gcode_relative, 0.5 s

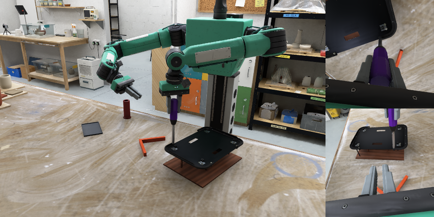R 609 -171 240, 0 89 -45, 100 0 0, 11. L 669 49 240, -3 -3 -100, 71 -70 0, 29. Base. Camera 1539 509 650, -80 -47 -38, -51 86 1

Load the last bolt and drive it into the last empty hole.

T2 G91 G1 X-1.1 Y0.8 Z0.2 A0.0 B0.0 C0.0 S0.0
